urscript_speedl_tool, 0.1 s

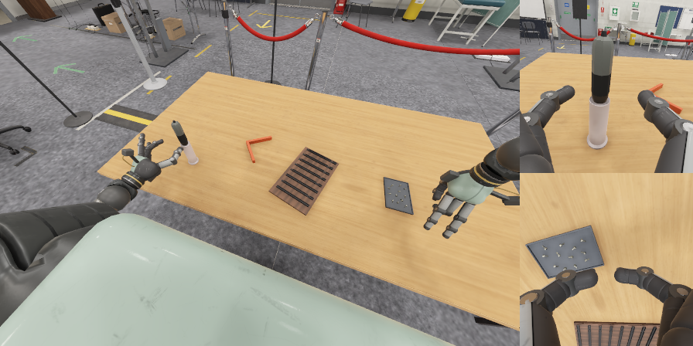R 545 503 236, 0 100 0, -50 0 -86, 16, tips 0 -18 129, 23 103 129, 0 16 130, -23 102 129. L -332 468 446, 43 0 90, 90 0 -43, 72, tips 0 46 145, 23 -103 129, 0 -44 146, -23 -103 129. Base. Head 20 55. Camera 636, 0 82 57, 100 0 0

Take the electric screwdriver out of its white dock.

speedl(in_tool([0.000, 0.000, 0.000, 0.00, 0.00, 0.00]), a=5) # right
rq_move(222) # right
set_thumb([0.000, 0.000, 0.000]) # right
set_index([0.000, 0.000, 0.000]) # right
set_middle([0.000, 0.000, 0.000]) # right
set_ring([0.000, 0.000, 0.000]) # right
speedl(in_tool([-0.008, -0.037, 0.061, -0.03, 0.01, -0.01]), a=5) # left
rq_move(109) # left
set_thumb([0.000, 0.000, 0.000]) # left
set_index([0.000, 0.000, 0.000]) # left
set_middle([0.000, 0.000, 0.000]) # left
set_ring([0.000, 0.000, 0.000]) # left
set_base([0.000, 0.000, 0.00])
set_head([0.00, 0.00])
